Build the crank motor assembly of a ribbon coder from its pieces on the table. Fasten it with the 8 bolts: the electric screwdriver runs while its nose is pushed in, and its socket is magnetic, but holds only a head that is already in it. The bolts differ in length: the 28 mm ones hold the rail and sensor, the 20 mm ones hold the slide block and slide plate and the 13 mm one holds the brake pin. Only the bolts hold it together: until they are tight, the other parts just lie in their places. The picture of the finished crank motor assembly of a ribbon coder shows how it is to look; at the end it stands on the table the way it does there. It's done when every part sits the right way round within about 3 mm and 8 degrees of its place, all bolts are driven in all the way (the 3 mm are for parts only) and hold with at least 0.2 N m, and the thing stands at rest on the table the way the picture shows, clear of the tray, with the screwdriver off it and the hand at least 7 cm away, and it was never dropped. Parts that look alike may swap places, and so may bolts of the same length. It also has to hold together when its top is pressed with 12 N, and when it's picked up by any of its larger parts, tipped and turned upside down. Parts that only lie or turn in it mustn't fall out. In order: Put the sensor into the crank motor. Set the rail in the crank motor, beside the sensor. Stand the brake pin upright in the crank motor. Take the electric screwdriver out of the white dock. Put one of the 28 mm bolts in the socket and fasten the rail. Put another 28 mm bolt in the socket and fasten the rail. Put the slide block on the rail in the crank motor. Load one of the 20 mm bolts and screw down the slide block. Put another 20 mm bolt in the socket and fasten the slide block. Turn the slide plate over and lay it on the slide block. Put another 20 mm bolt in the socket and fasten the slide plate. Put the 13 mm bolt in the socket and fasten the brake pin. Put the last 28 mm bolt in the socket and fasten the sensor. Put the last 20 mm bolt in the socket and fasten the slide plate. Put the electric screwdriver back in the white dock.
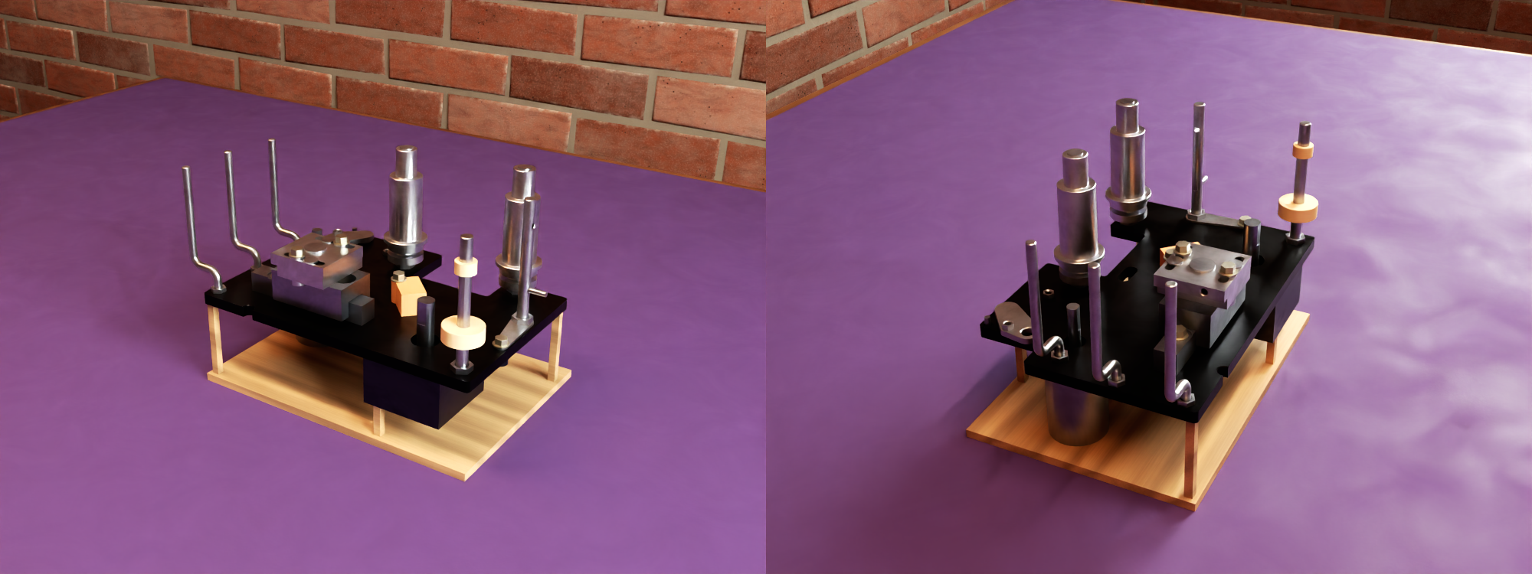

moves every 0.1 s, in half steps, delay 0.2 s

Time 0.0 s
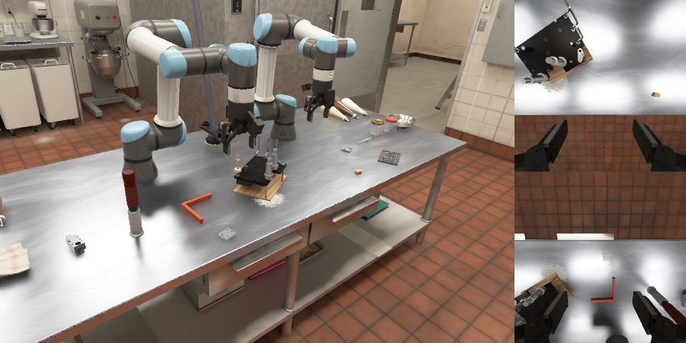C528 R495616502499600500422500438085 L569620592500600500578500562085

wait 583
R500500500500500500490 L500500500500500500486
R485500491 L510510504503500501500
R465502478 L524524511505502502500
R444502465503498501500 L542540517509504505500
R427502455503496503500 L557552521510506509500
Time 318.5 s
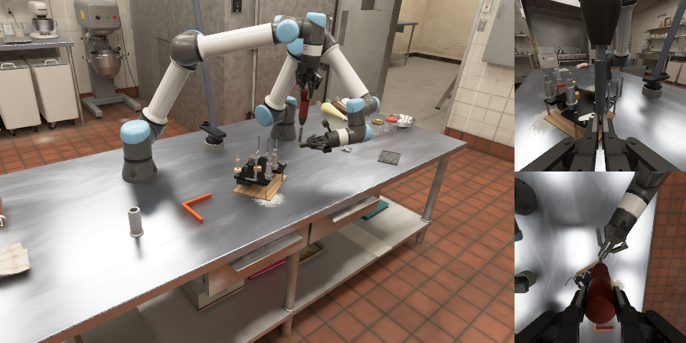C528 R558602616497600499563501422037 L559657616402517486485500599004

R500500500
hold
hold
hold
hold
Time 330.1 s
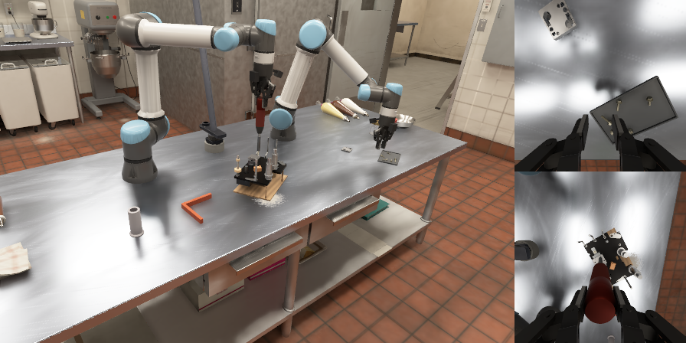C528 R512609603498600500563501422037 L668678668499600491586505551034

L513502505
hold
hold
hold
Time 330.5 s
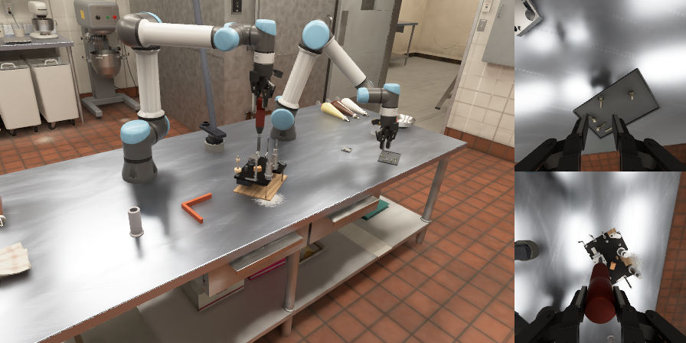C528 R512609603498600500563501422037 L673679670506599488588501547034

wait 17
R500498500
R502500499
R502502499
R502504499
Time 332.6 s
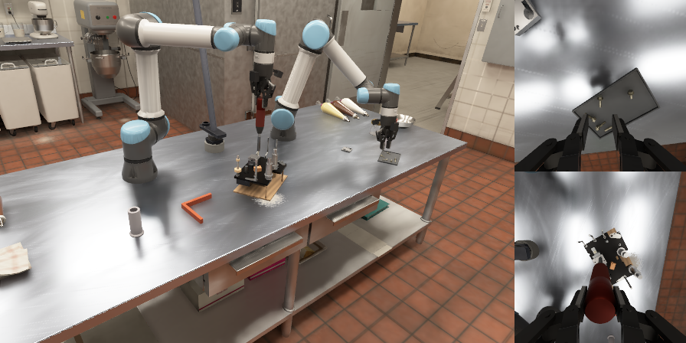C528 R512609603498600500563501422037 L673679670506599488588500547034

R500504500
R500506500
R501504502
R501502502
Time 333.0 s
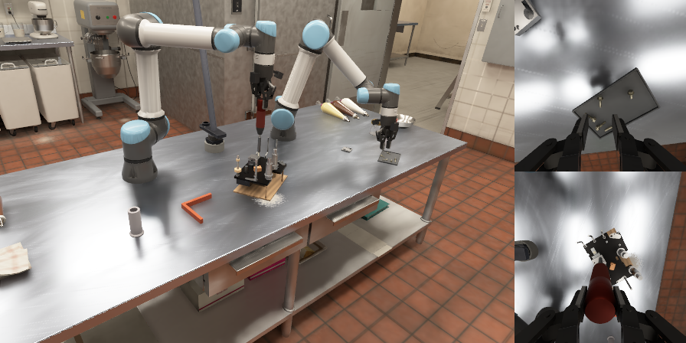C528 R512610603498600500563501422037 L673679670506599488588500547034

R500498500
hold
hold
hold
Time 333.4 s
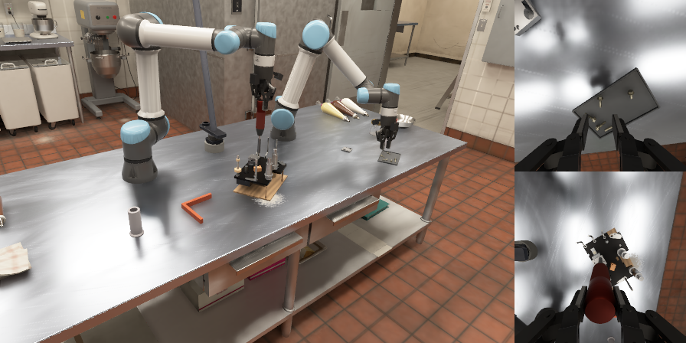C528 R512611603498600500563501422037 L673679670506599488588500547034

R500500500
R500504500
R500506500
R500506500
R500506500
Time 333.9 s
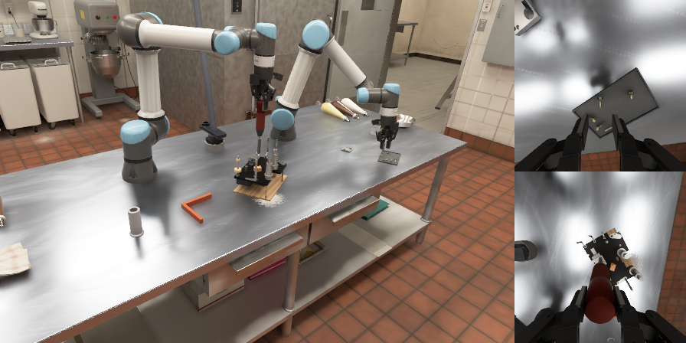C528 R512612603498600500563501422037 L673679670506599488588500547034

R500506500
R500504500
R500504500
R500508500
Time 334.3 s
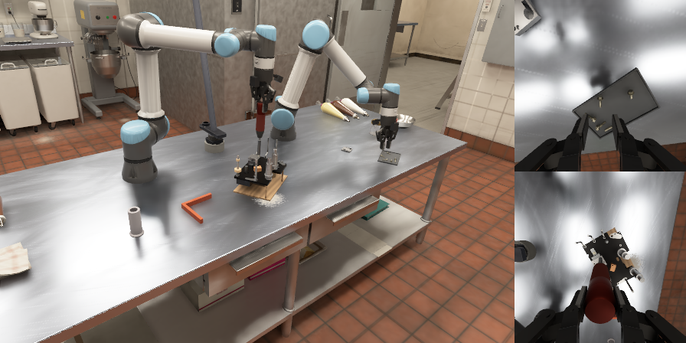C528 R513614603498600499563501422037 L673679670506599488588501547034

R500508500
R500506500
R500508500
hold
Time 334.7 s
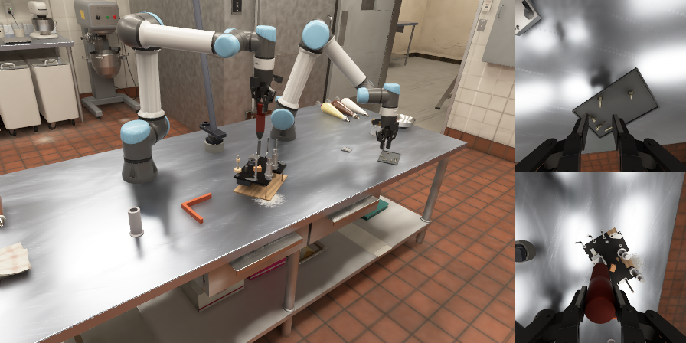C528 R513614603498600499563501422037 L673678670506599488588500547034

hold
R500508500
hold
R500508500
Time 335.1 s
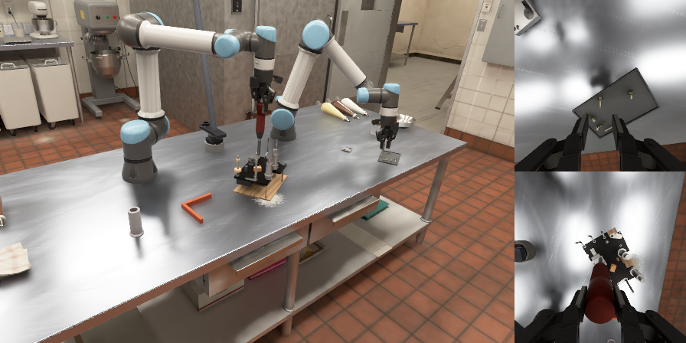C528 R513615603498600499563501422037 L673678670506599488588500547034

hold
R500508500
R500508500
R500508500
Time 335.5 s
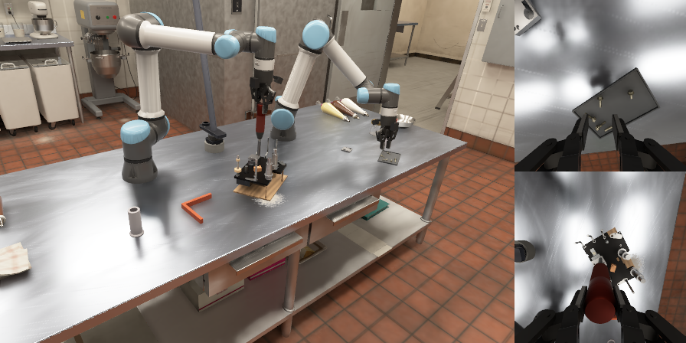C528 R513615603498600499563501422037 L673678670506599488588500547034

R500508500
R500510500
hold
hold
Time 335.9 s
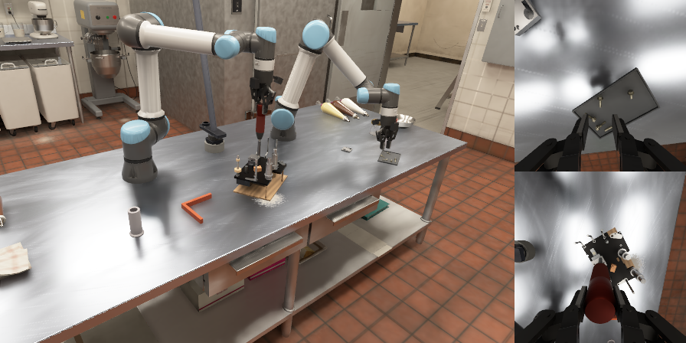C528 R513615603498600499563501422037 L673678670506599488588500547034

hold
hold
R500508500
R500510500
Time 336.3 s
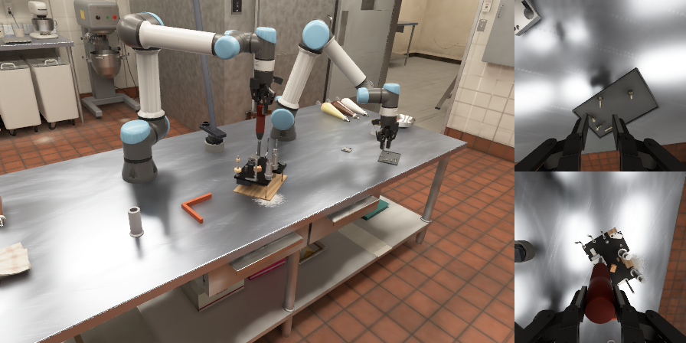C528 R513615603498600500563501422037 L673678670506599488588500547034

hold
hold
hold
R498508501
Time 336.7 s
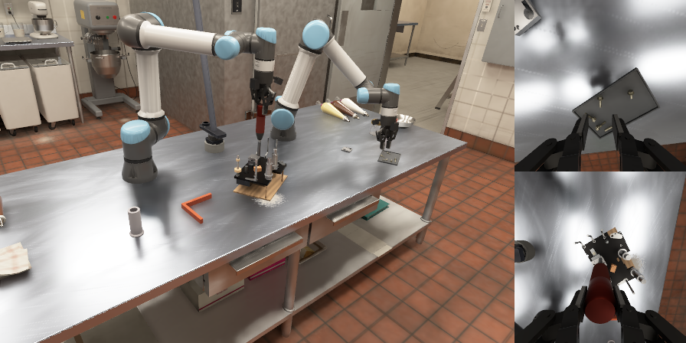C528 R513616603498600500563501422037 L673678670506599488588500547034

hold
R500510500
R500510500
hold
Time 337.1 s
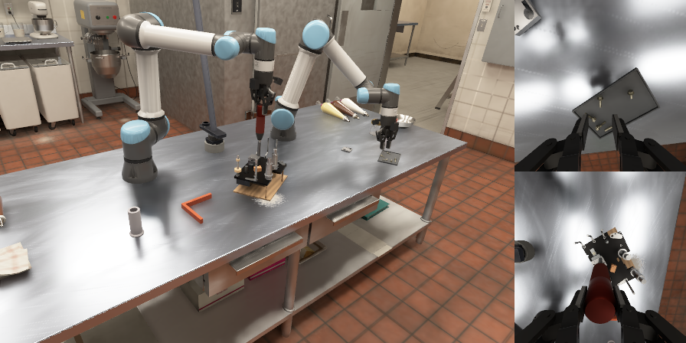C528 R513616603498600499563501422036 L673678670506599488588500547034

hold
hold
hold
hold
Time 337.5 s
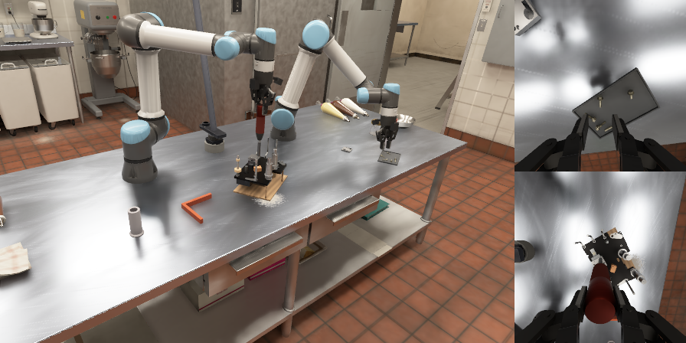C528 R512616603498600500563501422037 L673678670506599488588500547034

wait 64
R500506500 L500504500500500500477
R498492501 L503522497
R497476499 L504538494
R499464498 L502542495
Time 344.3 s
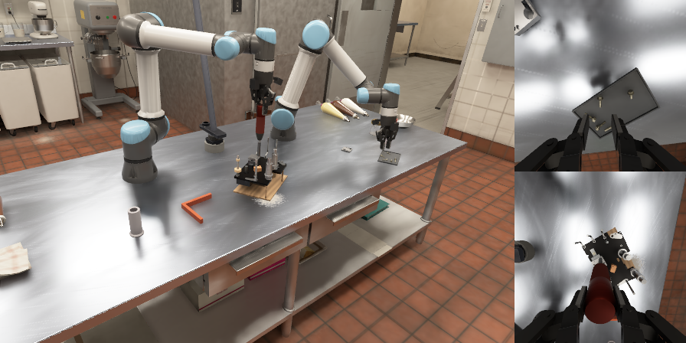C528 R513616603498600500563501422037 L673679670506599488588500547010

R501456497 L503534497
R500468500 L501524497
R500482500 L500514500
R501488502 L500508500
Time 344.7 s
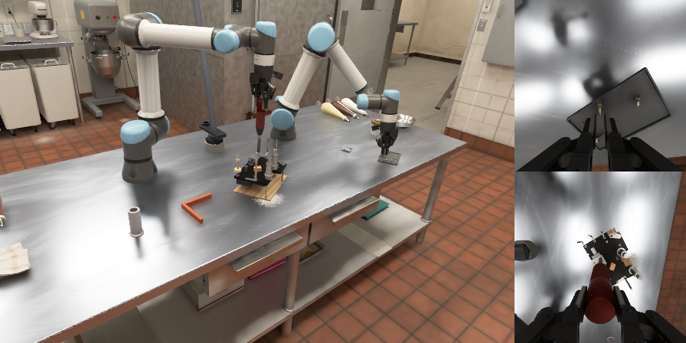C528 R512609603499600500563501422037 L673687669506599488588501547011

R501490502 L500508500
R500494500
R500496500 L500502500
R500496500 L500500500
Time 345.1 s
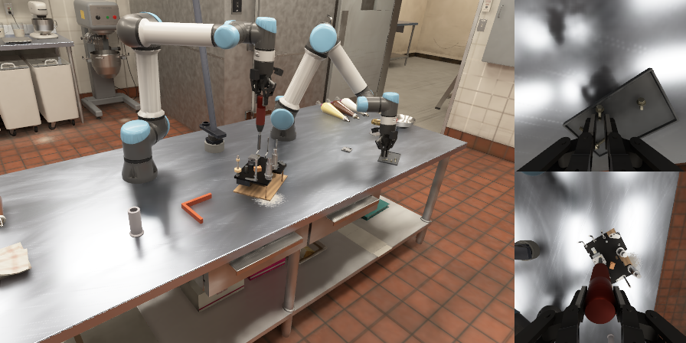C528 R512607603499600500563501422037 L673690669506599488588501547011

hold
hold
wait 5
L500500500500500500489
hold
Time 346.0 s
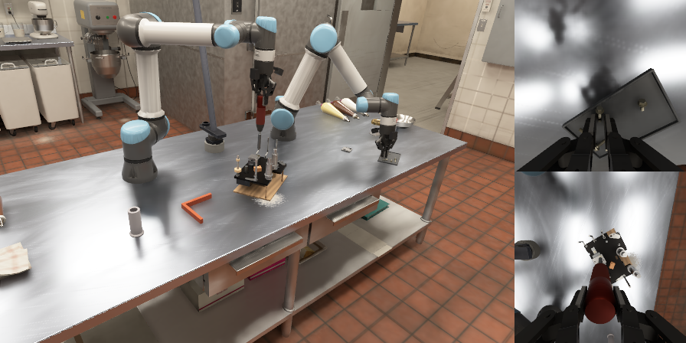C528 R512606603498600500563501422037 L673690669506599488588500547011

hold
hold
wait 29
R506492504 L497490499
R520482511 L495468498
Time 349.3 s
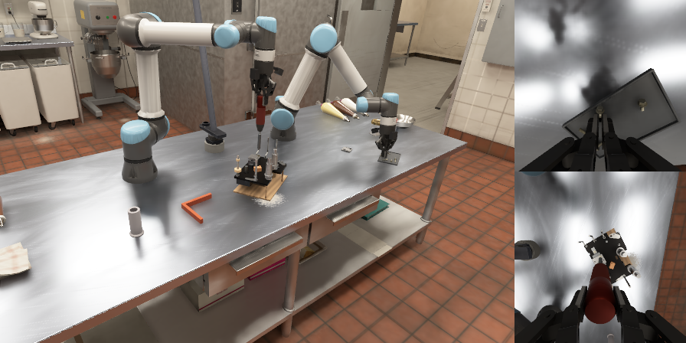C528 R512606603498600500563501422037 L673690669506599488588501547004

R536472519 L480452493503496503500
R552462530 L454452485507492512500
R566460537 L431462475513488521500
R576462541 L417474468517484525500
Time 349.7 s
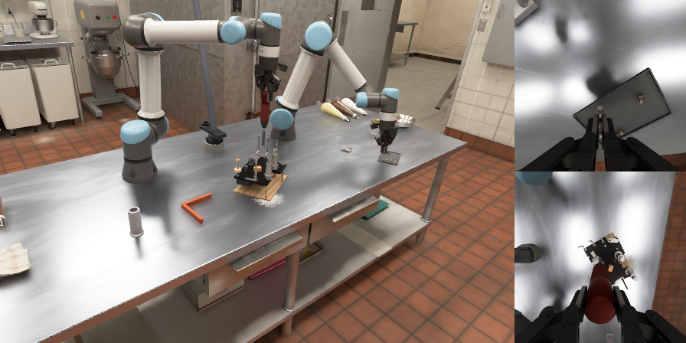C528 R520601607498600499563500422037 L668681667503599490587502550004

R581470542 L410484462519484529500
R582480545 L406486462519482529500
R579490542 L404484463519482529500
R570496537 L406482464520482531500
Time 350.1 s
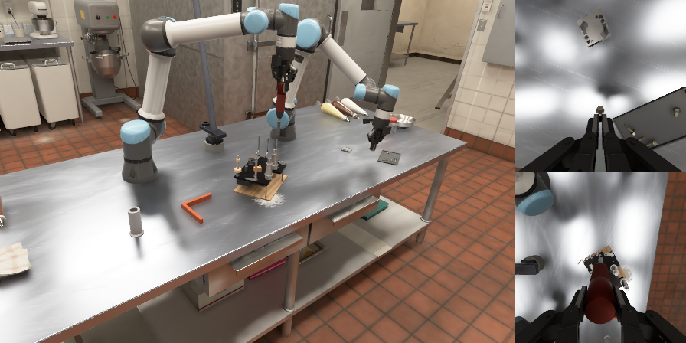C528 R537594617498600499563501422037 L649677660485599502578510561004

R556504530 L406482464520482531500
R541514520 L409482465520482531500
R527518512 L406482464518482532500
R513516505 L405484465518482532500
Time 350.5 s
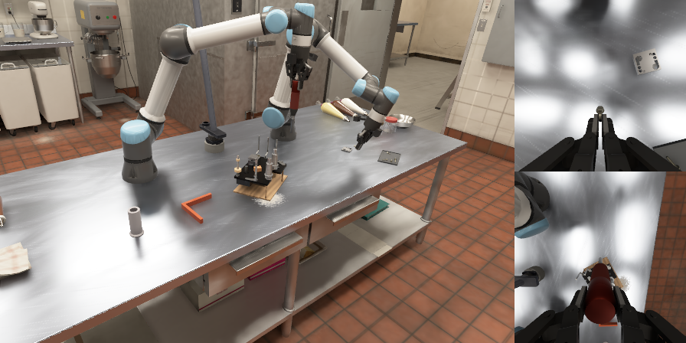C528 R549595623498600499563500422037 L631673653467594512568515572004

R503510503 L404482463519482529500
R500506500 L404482463520480531500
R500502500 L406482462520480531500
L404482463518482532500
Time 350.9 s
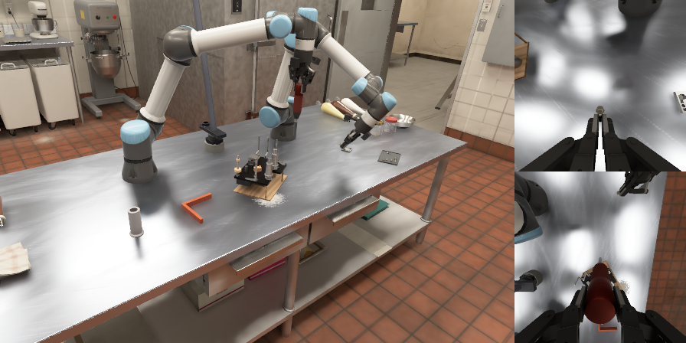C528 R552599624498600499563500422037 L608668644444581519552517584004

R500500500 L404478463517482530500
L406478462519480529500
L406480462520480531500
L405480460518480532500
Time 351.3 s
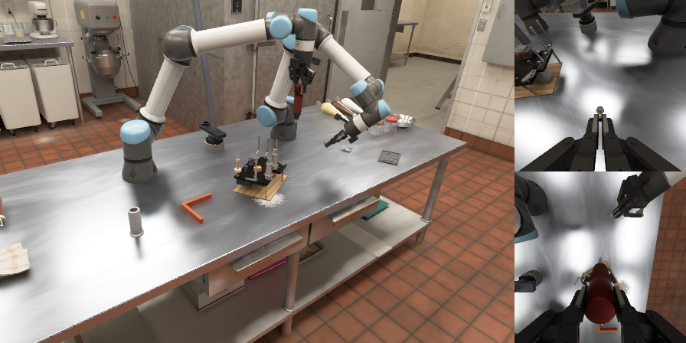C528 R552599624498600499563500422037 L587664636426565520537514592004

L406480462517480530500
L406482464519480529500
L414484467516482528500
L432488473514486522500
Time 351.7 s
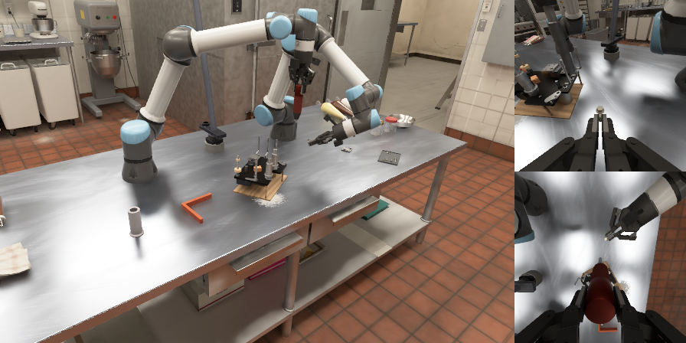C528 R552599624498600499563500422037 L566660628412545517522506597004

L448490479510488518500
L463492485507490512500
L479494492505494507500
L492496497502498504500
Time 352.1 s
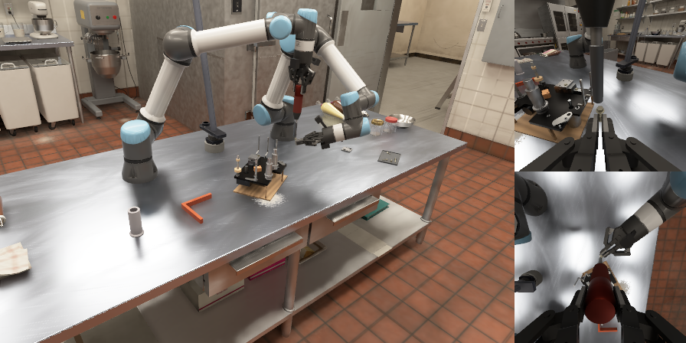C528 R552599624498600499563500422037 L554657623406532512513500599004

hold
L500500500
hold
hold
hold
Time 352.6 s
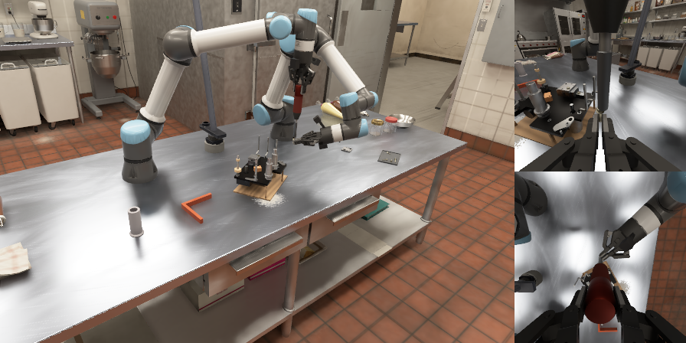C528 R552599624498600499563500422037 L553657623405531511512500599004

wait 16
R497500497
R494500496
R496500495
R497500499
R500502500
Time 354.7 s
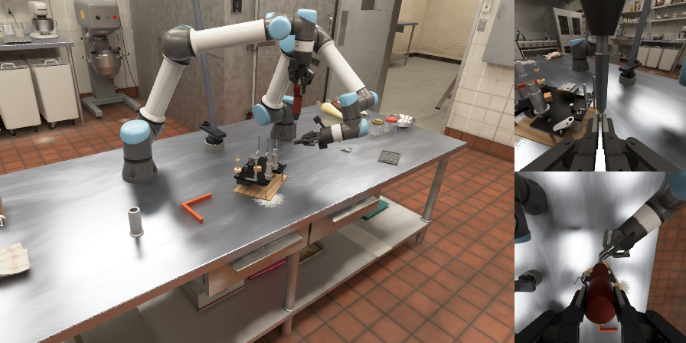C528 R551600623499600499563501422037 L553657623405531511512500599004

R500502500
R500500500500510500500
R500500500500526500500
R500500500500536500500
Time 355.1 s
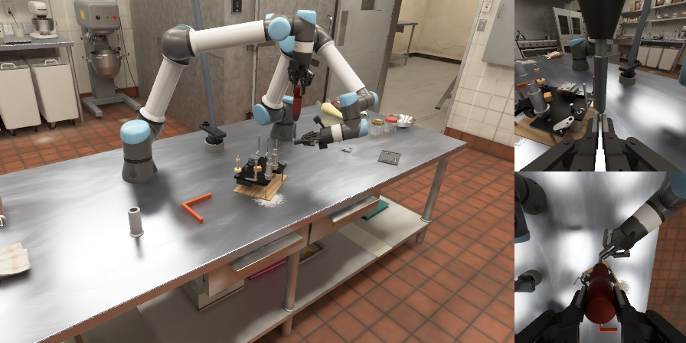C528 R551601623499600499560500420037 L553657623405531511512500599004

R500500500500538500500
R500500500500538500500
R500500500500538500500
R500500500500538500500
